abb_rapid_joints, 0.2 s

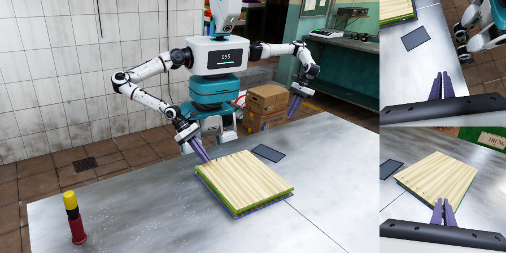R joints 31 76 -58 119 53 -30 18, 483 -255 831, 59 40 -70, 55 -83 0, 6. L joints 80 91 -89 121 -76 73 -64, 331 333 888, 0 -34 -94, -100 0 0, 6. Torso joints 351. Base. Camera 1407 -735 1555, -81 35 -47, 39 92 2
T_ROB_R: MoveAbsJ [30.8,75.8,-57.6,119.0,53.2,-29.6,17.8], vmax, fine, tool0;
T_ROB_R: g_MoveTo 6.2;
T_ROB_L: MoveAbsJ [80.4,91.3,-89.4,120.7,-76.3,72.7,-64.2], vmax, fine, tool0;
T_ROB_L: g_MoveTo 5.8;
Set_torso [351.3];
Set_base [0.0,0.0,0.0];

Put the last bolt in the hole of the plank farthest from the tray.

T_ROB_R: MoveAbsJ [30.6,75.7,-57.6,118.9,52.8,-29.5,17.9], vmax, fine, tool0;
T_ROB_R: g_MoveTo 5.4;
T_ROB_L: g_MoveTo 7.9;
